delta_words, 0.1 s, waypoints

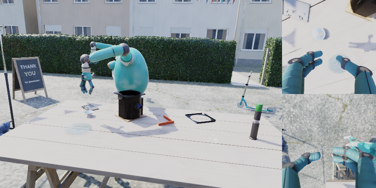R -573 290 2429, 0 100 0, 99 0 -13, 26, tips 0 -28 130, 12 16 131, -12 15 131. L -379 368 1384, 1 100 1, 82 -1 -57, 34, tips 0 27 143, 12 -24 144, -12 -24 145. Base. Camera 587, 1 26 97, 100 -3 0

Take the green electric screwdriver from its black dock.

R left 1 cw 1 close 11t500508500i500497500m500498500 L right 4 up 38 near 63 tipnear 1 ccw 22 open 22t500510502i500488502m500488502 B500500500
